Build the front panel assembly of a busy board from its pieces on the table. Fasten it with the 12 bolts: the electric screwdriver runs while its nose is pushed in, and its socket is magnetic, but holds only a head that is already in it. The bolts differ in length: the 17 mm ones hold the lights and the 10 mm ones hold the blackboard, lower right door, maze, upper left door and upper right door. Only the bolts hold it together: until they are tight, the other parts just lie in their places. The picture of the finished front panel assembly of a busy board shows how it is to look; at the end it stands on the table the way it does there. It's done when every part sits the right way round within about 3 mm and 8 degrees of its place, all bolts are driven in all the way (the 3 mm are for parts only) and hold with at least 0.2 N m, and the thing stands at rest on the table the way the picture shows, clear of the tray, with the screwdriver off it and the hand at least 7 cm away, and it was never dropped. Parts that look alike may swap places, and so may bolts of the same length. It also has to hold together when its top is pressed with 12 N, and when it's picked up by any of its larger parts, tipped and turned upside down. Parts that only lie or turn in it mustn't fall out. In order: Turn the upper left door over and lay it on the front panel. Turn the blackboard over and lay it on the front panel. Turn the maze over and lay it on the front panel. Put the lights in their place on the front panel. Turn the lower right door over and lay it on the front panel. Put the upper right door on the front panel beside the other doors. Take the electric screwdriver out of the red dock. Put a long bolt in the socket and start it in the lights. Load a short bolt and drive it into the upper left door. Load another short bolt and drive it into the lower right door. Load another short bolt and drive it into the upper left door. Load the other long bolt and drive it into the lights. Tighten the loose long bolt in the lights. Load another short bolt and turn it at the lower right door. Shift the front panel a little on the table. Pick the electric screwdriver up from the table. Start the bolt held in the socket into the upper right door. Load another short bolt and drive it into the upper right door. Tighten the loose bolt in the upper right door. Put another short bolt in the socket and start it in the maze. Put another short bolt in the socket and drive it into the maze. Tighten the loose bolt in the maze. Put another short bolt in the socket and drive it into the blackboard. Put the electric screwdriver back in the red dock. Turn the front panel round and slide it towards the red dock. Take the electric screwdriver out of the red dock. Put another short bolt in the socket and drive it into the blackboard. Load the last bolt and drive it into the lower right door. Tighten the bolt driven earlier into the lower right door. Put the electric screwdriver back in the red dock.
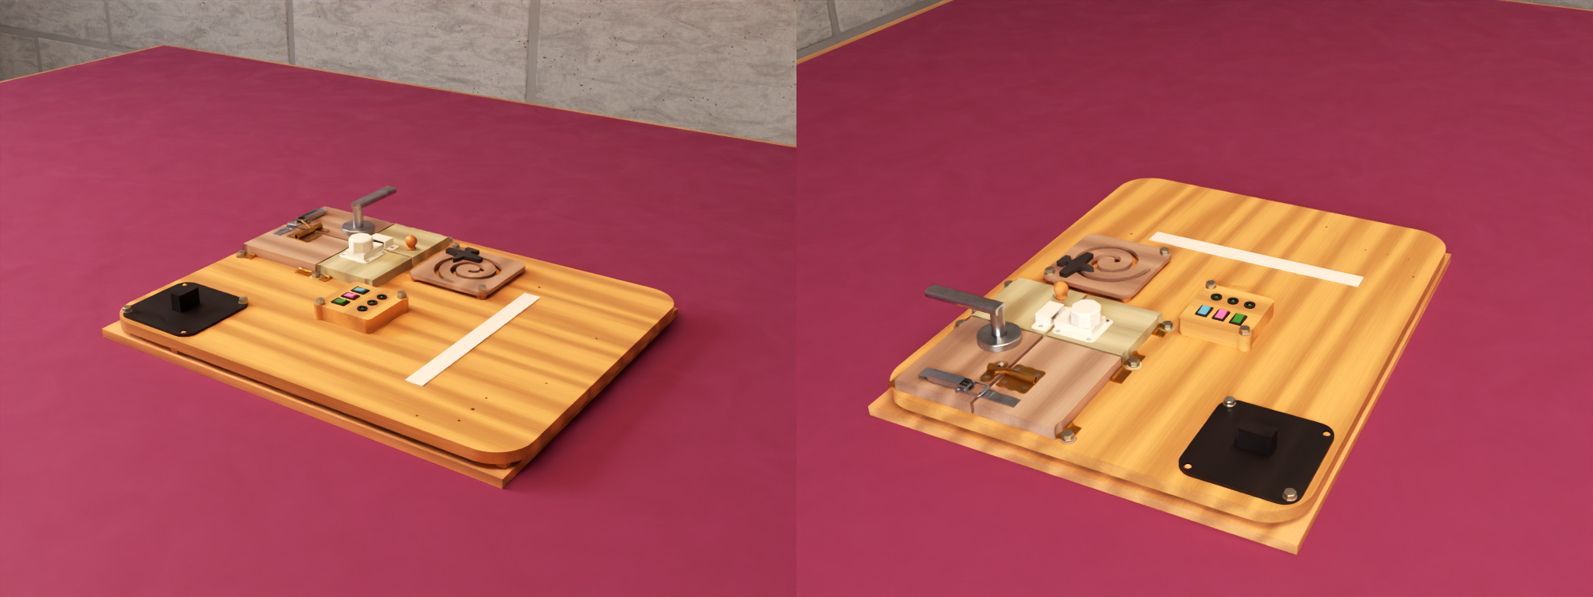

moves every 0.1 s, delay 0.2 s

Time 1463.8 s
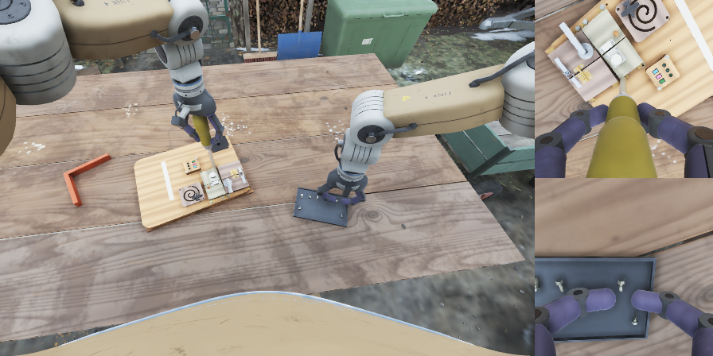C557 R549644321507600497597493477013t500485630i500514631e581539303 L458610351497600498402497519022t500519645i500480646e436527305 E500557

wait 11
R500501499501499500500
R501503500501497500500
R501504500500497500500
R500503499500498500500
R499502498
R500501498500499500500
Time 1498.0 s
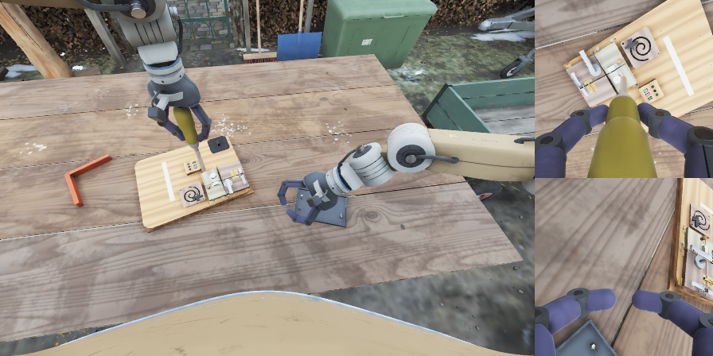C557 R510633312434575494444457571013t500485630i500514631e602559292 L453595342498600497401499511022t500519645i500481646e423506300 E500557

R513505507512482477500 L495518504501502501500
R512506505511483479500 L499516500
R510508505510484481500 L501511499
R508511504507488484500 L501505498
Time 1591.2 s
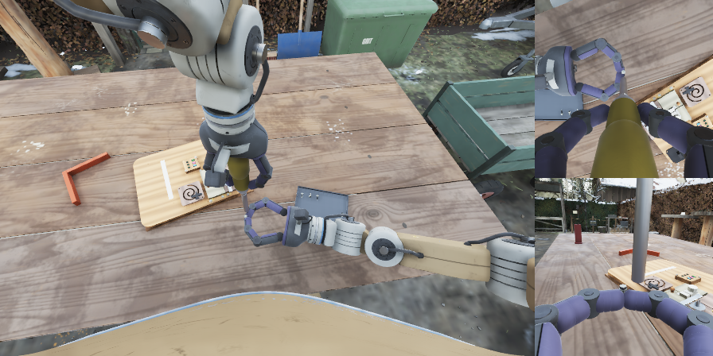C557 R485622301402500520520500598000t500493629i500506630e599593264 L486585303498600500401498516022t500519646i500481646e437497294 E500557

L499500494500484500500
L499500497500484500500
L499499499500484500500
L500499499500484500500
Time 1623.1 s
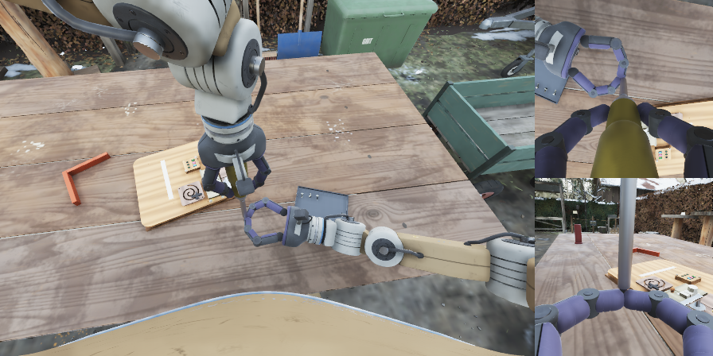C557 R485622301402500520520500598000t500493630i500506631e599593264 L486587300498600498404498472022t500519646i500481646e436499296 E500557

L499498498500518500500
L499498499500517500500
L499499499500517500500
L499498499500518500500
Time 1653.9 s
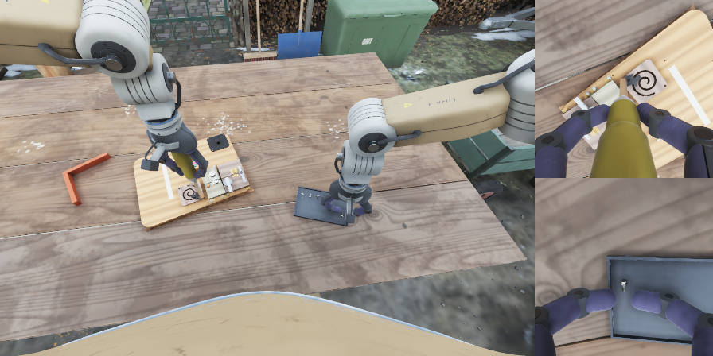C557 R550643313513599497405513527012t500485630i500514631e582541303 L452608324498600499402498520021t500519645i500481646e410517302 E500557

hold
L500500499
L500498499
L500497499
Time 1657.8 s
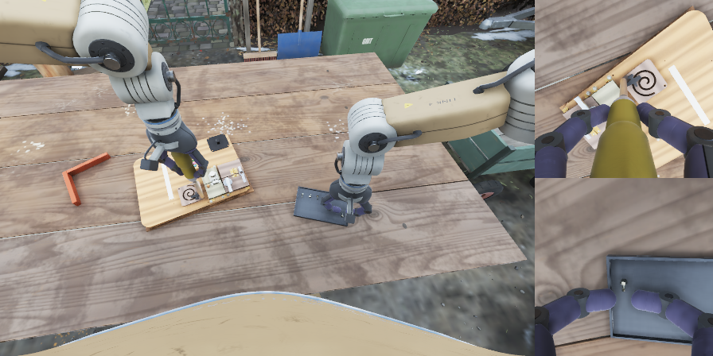C557 R550643313513599497405513527012t500485630i500514631e582541303 L452608324498600499402498520021t500519645i500481646e410517301 E500557

Lt500492498i500513495
L500496499t500494498i500510496
Lt500495499i500508498e504495499
Lt500496499i500507498
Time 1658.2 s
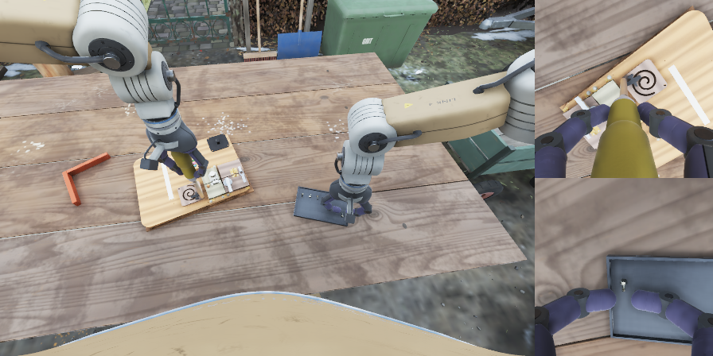C557 R550643313513599497405513527012t500485630i500514631e582541303 L453608324498600499402498520023t500520646i500481646e410517301 E500557

Li500505498e504494499
L500497499499500500500t500497499
Li500504499
L500497499499500500500i500504499
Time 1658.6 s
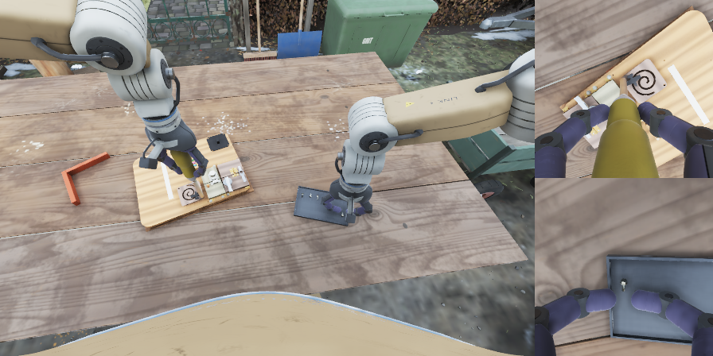C557 R550642313513599497405513527012t500485630i500514631e583541303 L453607324498600499402498520025t500521647i500480647e411514301 E500557

L500498498499500500500t500497499i500503499
L500499498499500500500
hold
L500500499t500498499
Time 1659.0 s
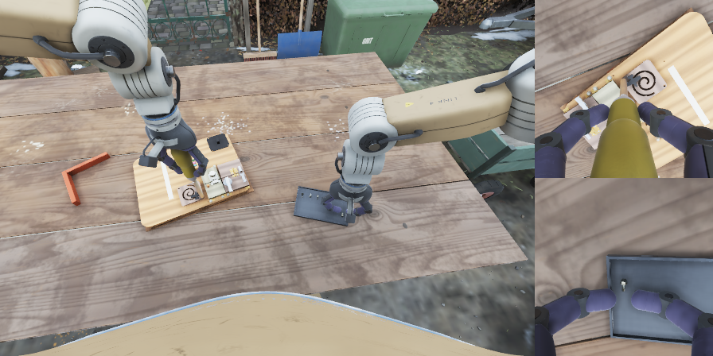C557 R550642313513599497405513527012t500485630i500514631e583541303 L452607324498600497402499520025t500521647i500479647e411514301 E500557

hold
L500501499
hold
Li500503500
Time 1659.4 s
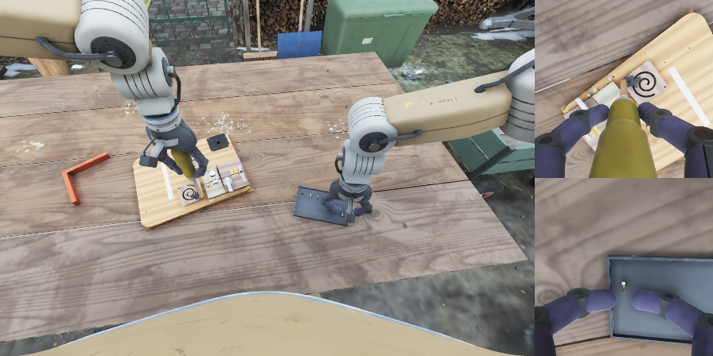C557 R550642313513599497405513527012t500485630i500514631e583541303 L452607324498600496402499520025t500521646i500479647e411514301 E500557

hold
hold
hold
hold
hold
hold
Li500503499
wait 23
L500501498t500499500i500502500
Lt500499500i500501500
Lt500502500i500498500
Lt500503500i500497500
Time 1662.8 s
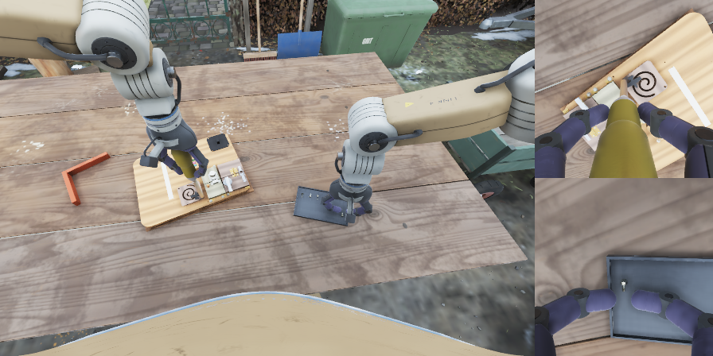C557 R550642313513599497405513527012t500485630i500514631e583541303 L452607324498600496402499520025t500521646i500479647e411515301 E500557

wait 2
L500500499t500503500i500497500
hold
L500500499501500499500t500503500i500497500
L500500500502500499500
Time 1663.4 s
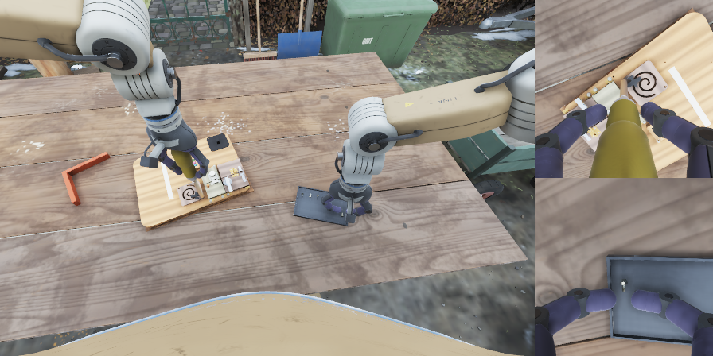C557 R550642313513599497405513527012t500485630i500514631e583541303 L453607324498600496402499520032t500524646i500476647e411515301 E500557

L500500500502500500500
L500500500502500500500
hold
hold
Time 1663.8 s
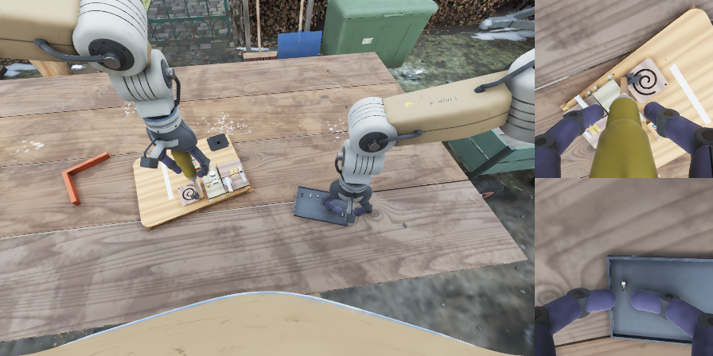C557 R550642313513599497405513527012t500485630i500514631e583541303 L453607324499600498402499520037t500527646i500473647e411515301 E500557

Lt500495500i500506500
Lt500494500
Lt500494500i500506500
Lt500494500i500506500
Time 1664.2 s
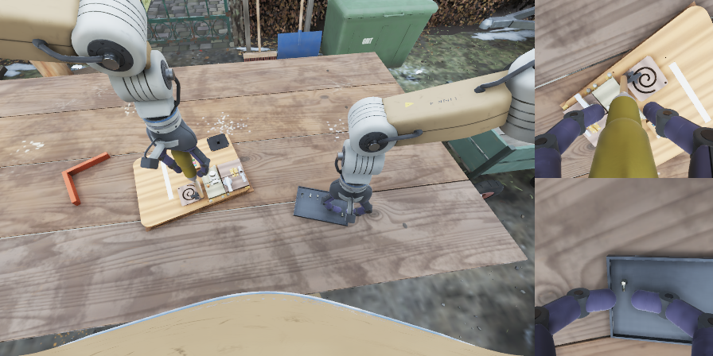C557 R550642313513599497405513527012t500485630i500514631e583541303 L453607325499600500402499520033t500525646i500475647e411515301 E500557

Lt500499499i500502499
Lt500488495i500517493
Lt500477489i500533483
Lt500468483i500544473
Lt500469484i500543474
L500500499
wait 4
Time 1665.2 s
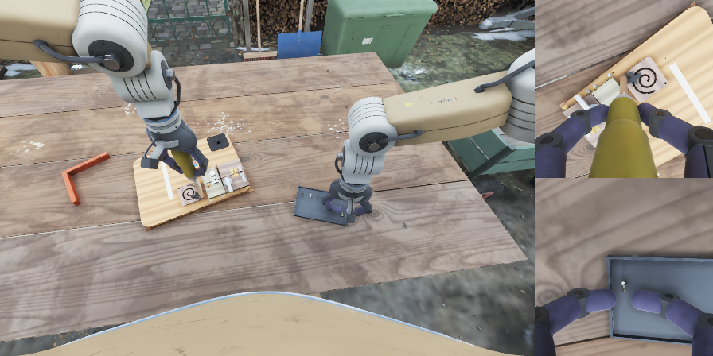C557 R550642313513599497405513527012t500485630i500514631e583541303 L453608325499600499402499520022t500519645i500480646e411515301 E500557

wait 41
R500500499500501500500
R500502498500502500500
R500504498500502500500
R500504499501502500500
R500503499501502501500
R500502499
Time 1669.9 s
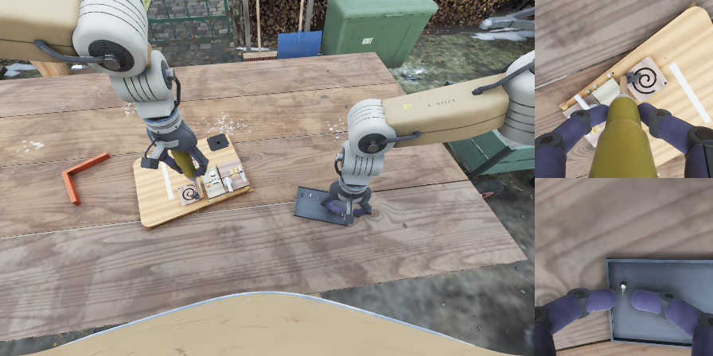C557 R550643313513599496405513529012t500485630i500514631e582542303 L453608325499600499402499520022t500519645i500480646e411515301 E500557

R500501499
R500501499
R500502499
R500502499
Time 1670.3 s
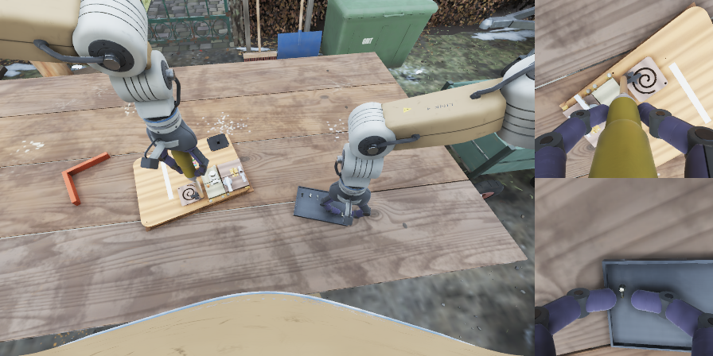C557 R550645313512599497406512530012t500485630i500514631e583543303 L453608325499600499402499520022t500519645i500480646e411515301 E500557

R500498499 L500499499
Rt500500501
R500499499
hold
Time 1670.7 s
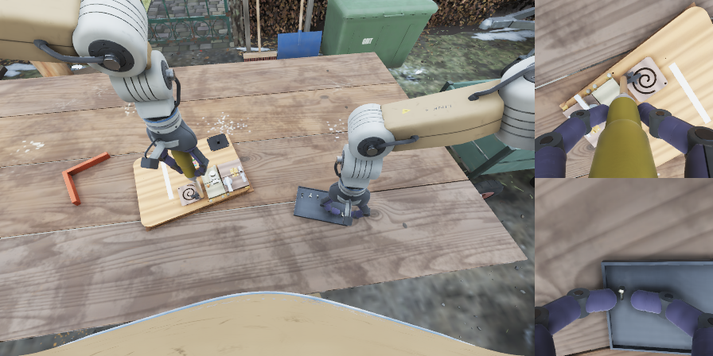C557 R550646313512599497406512530012t500485629i500514630e583544303 L453608325499600499402499520022t500519645i500480646e411515301 E500557

hold
R500499499
hold
Rt500502500i500498500
R500500499t500502499i500497498
R500502499t500502499i500496498
R500502499t500502499i500495498
R500498499
Rt500501500
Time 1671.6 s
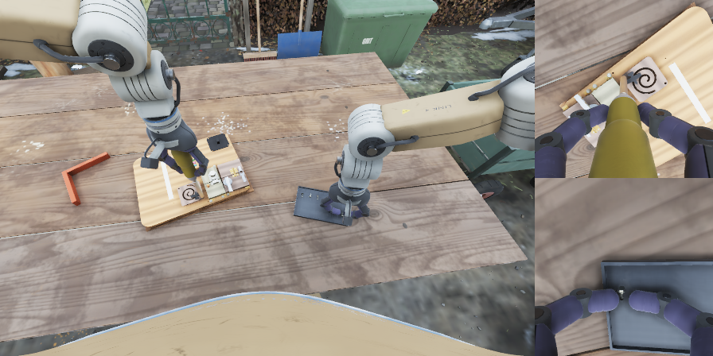C557 R550646313512599497406512530007t500488628i500511629e583544303 L453608325499600499402499520022t500519645i500480646e411515301 E500557

R500501499t500502500i500498499
Ri500498500
hold
R501500499t500501501i500498500
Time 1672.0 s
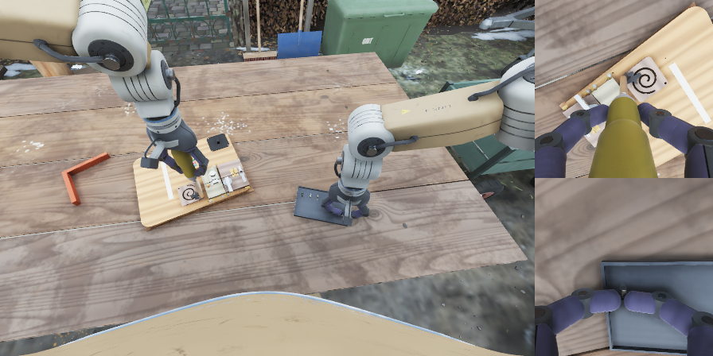C557 R550646313512599497406512530001t500490628i500508628e583544303 L453608325499600499402499520022t500519645i500480646e411515301 E500557

hold
Rt500501501
Rt500501500
Ri500498499
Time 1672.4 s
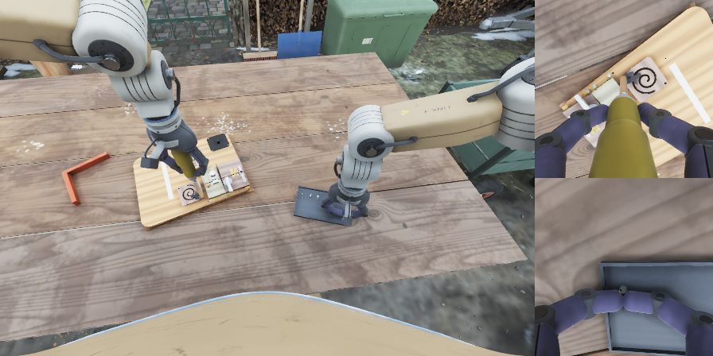C557 R550646313512599497405512530000t500492628i500507628e583544303 L453608325499600499402499520022t500519645i500480646e411515301 E500557

R500500499t500501500
R499499499
R497497500501500502500
R495497501502500506500
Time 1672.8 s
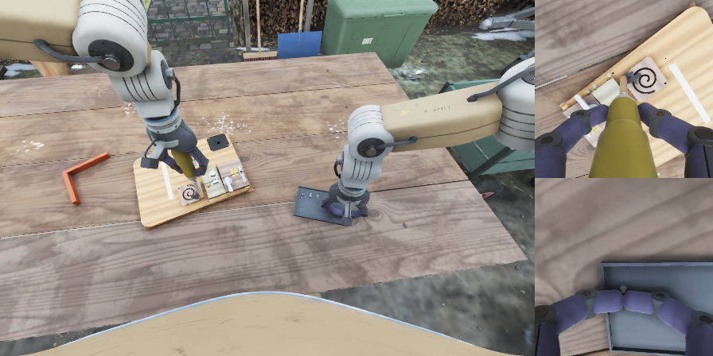C557 R550646313512599497405512530000t500492628i500507628e583544303 L453608325499600499402499520022t500519645i500480646e411515301 E500557

R493497501502500508500
R491498502503500509500t500502500
R490498502503500509500
R493499502502500507500i500497499
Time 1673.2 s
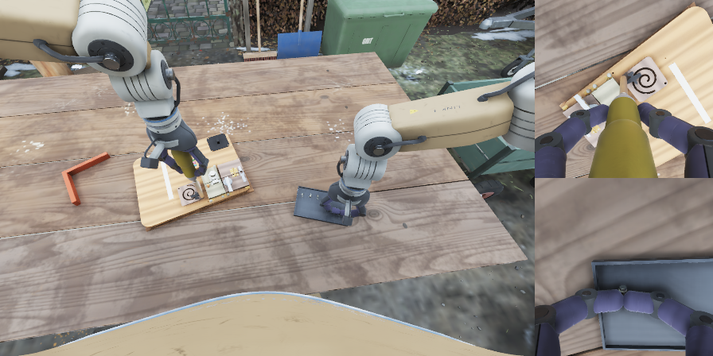C557 R548646314505600499405505530000t500492629i500507628e586544302 L453608325499600499402499520022t500519645i500480646e411515301 E500557

R496500500501500505500t500501500i500499500
Rt500499500i500501501
R499499499t500496500i500504501
Rt500496501i500504501
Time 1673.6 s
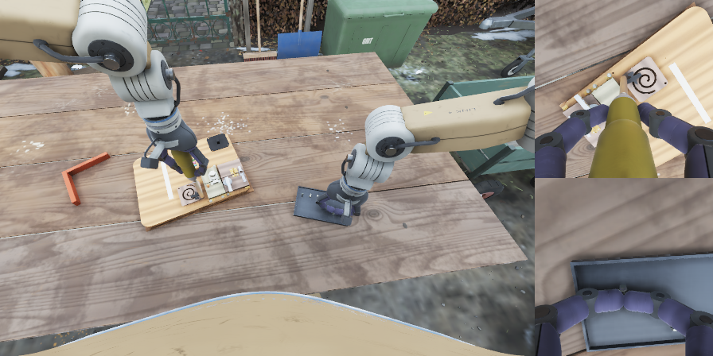C557 R544646315495600502405494531000t500492629i500507629e591545300 L453608325499600499402499520022t500519645i500480646e411515301 E500557

hold
hold
Rt500496501i500503501
Rt500495500i500503500
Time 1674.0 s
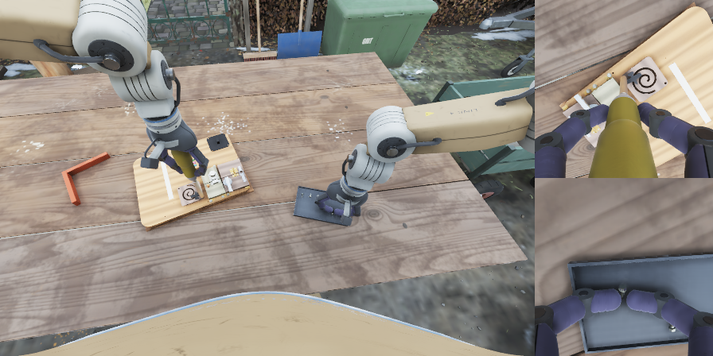C557 R544646315494600502405494531005t500489629i500511630e591545300 L453608325499600499402499520022t500519645i500480646e411515301 E500557

Rt500495501
hold
R500498499t500498501
R500496499t500498501
R500493499
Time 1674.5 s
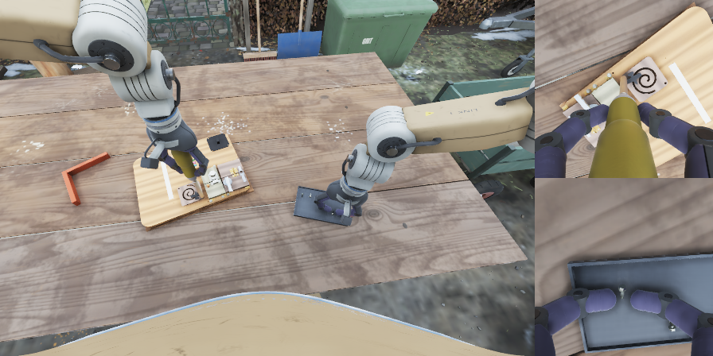C557 R544646315494600502405494531012t500485629i500513630e591545300 L453608325499600499402499520022t500519645i500480646e411515301 E500557

R500491499t500501500
R500491499t500502500
R500494499
hold
